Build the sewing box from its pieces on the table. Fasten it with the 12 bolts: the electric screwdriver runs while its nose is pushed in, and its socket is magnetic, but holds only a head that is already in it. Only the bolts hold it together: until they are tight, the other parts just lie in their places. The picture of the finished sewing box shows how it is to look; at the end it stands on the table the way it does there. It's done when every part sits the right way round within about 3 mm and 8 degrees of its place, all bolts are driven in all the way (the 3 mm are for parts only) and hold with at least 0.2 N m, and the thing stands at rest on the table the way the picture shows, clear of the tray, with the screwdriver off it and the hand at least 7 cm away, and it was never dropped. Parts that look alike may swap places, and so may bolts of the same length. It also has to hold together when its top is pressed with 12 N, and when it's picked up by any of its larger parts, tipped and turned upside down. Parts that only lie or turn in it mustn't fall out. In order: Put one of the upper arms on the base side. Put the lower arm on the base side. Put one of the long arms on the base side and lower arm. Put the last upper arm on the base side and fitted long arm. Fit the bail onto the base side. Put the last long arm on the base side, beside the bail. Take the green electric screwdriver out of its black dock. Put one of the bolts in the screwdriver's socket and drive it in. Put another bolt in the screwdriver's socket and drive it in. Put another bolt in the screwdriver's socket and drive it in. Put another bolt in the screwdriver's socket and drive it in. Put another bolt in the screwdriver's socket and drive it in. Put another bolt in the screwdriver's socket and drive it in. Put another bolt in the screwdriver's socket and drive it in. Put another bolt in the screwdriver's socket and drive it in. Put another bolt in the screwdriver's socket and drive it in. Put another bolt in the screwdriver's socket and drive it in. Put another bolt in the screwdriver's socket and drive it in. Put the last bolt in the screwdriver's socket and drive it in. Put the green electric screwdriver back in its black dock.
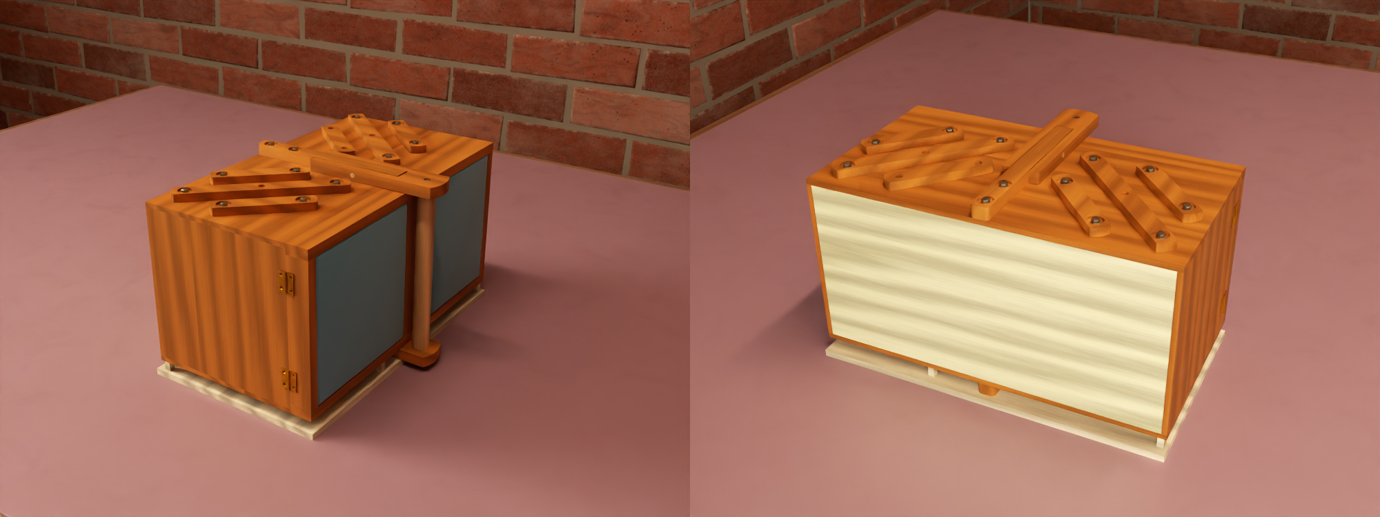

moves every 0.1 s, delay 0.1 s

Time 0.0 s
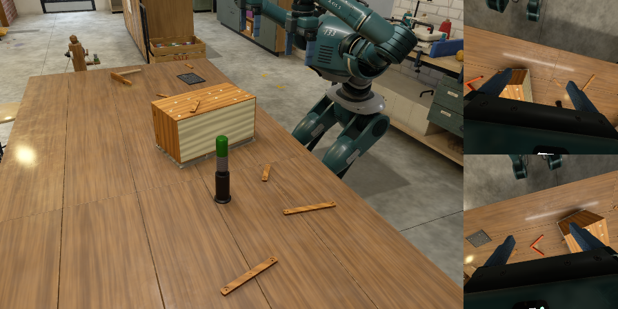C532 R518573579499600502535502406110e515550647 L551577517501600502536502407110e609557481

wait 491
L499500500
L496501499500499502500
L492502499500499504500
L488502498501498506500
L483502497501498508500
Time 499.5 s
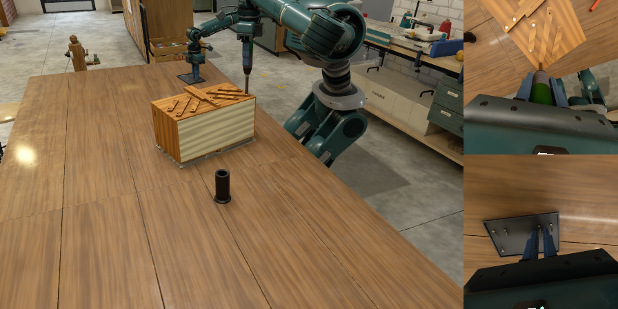C532 R456650672498600501563502422011e521572699 L512581518497600498524502597031e553545459

hold
hold
L499506500
hold
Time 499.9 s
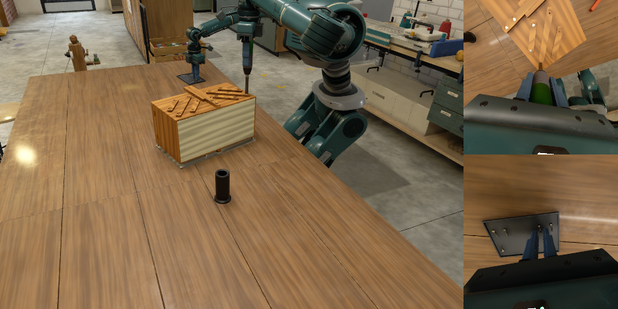C532 R456650672498600501563502422011e521572699 L512581518497600499524502597031e553545459

L500506500
L500506500
hold
hold
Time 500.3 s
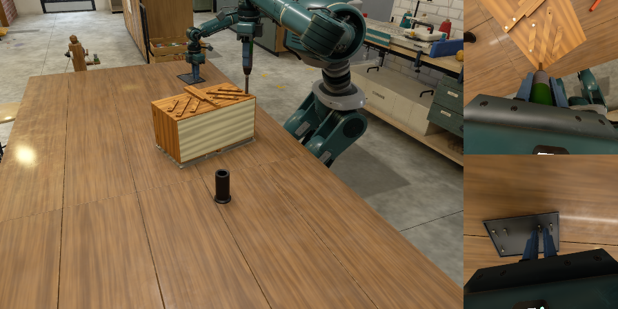C532 R456650672498600501563502422011e521572699 L512581518497600498524502597031e553545459

hold
L500506500
L500507500
hold
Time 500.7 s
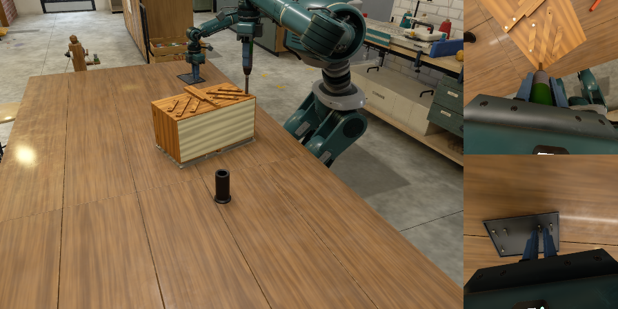C532 R456650672498600501563502422011e521572699 L512581518497600498524502597031e553546459

hold
hold
hold
hold
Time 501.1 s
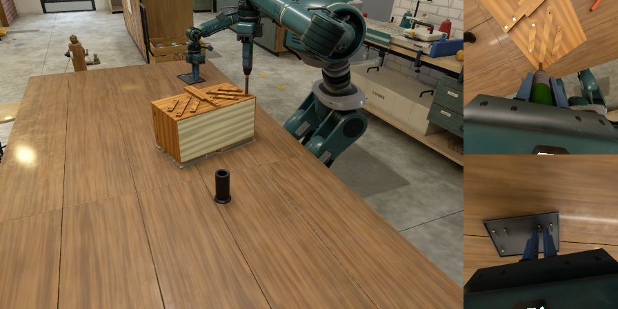C532 R456650672498600501563502422011e521572699 L512581518497600498524502597031e553546458

hold
hold
hold
hold
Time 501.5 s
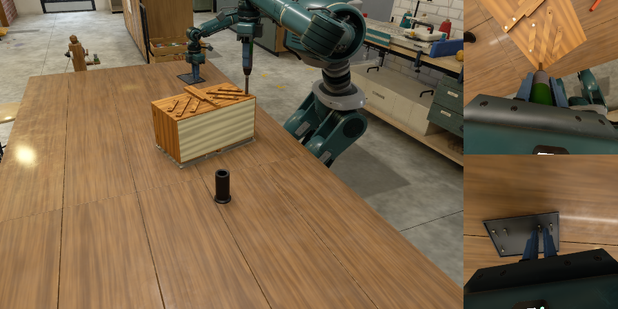C532 R456650672498600501563502422011e521572699 L512582518497600498524502597031e553546458

hold
L500506500
hold
hold
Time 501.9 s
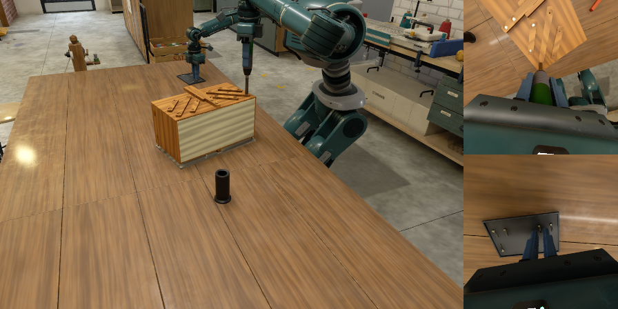C532 R456650672498600501563502422011e521572699 L512582518497600498524502597031e553546458

L500507500
hold
hold
hold
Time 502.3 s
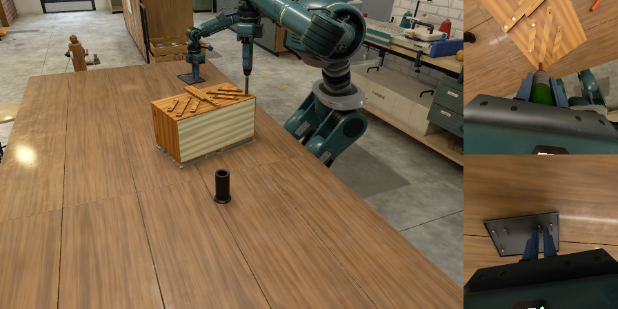C532 R456650672498600501563502422011e521572699 L512582518497600498524502597031e553546458

R500502500
R500505501
R500506501
R500506500
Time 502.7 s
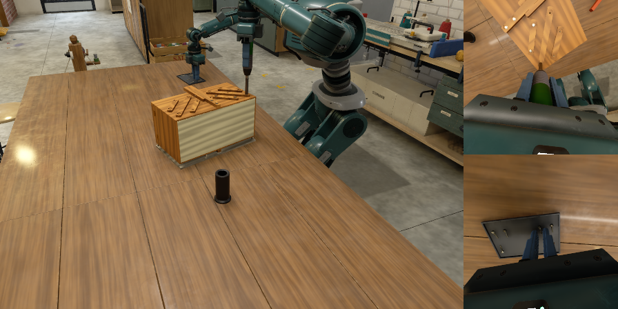C532 R456652672498600501562502422011e521573699 L512582518497600499524502597031e553546458

R500506499
R500506499
R500500500
hold
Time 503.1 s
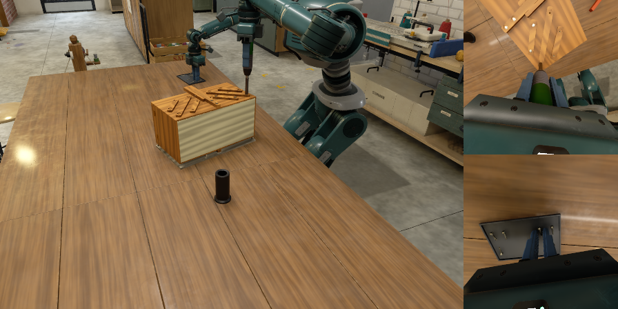C532 R456652672498600502563502422011e521573699 L512582518497600499524502597031e553546458

hold
hold
hold
hold
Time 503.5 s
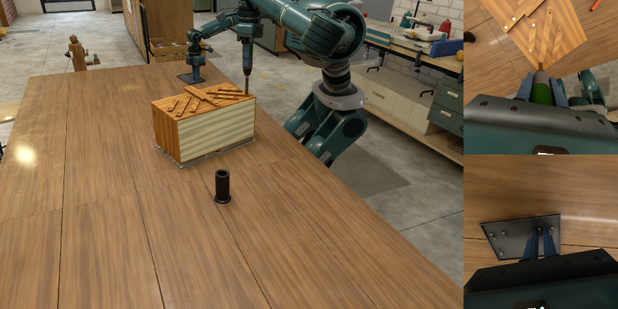C532 R456652672498600501563502422011e521573699 L512582518497600498524502597031e553546458

R499500499500500500489
hold
hold
hold
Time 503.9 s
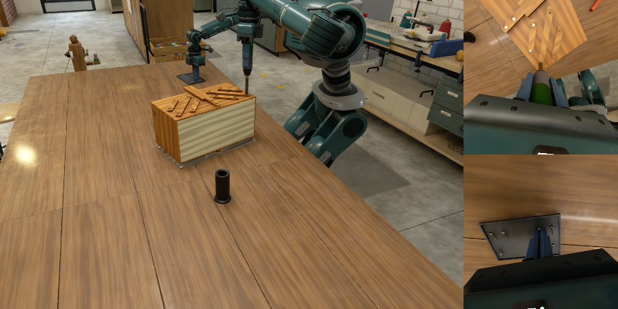C532 R456652672498600501563502422002e521573699 L512582518497600498524502597031e553546458

hold
R500501500
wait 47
R500498500 L499505500
R500493500 L499503500
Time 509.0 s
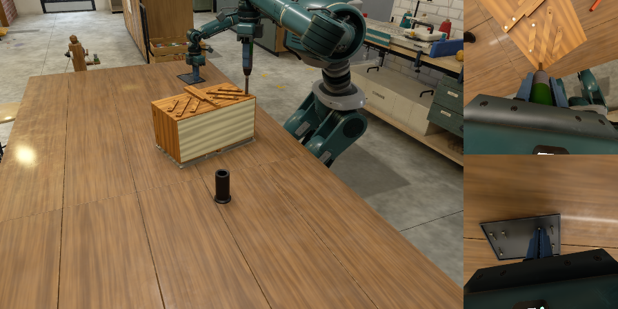C532 R456652672498600502563502422002e521573699 L512582518497600499524502597031e553546458

R500486497 L500500500
R503479491 L500496500
R504478487499497500500 L500493500
R505484485497491500500 L500489500
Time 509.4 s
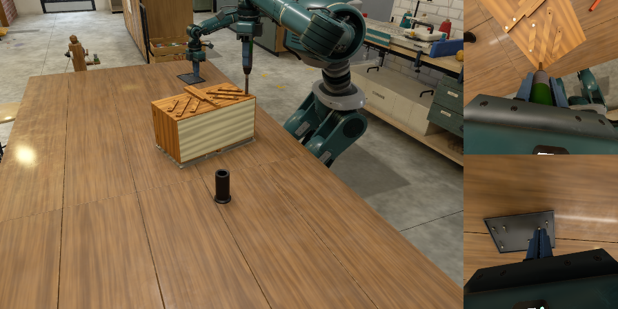C532 R457645669498600501563502422002e522571700 L512581518498600499524502597031e553545459

R507488481494484500500 L499483502
R509486475491475501500 L498481505
R509484472489469503500 L496482510
R509484473488467504500 L492486519
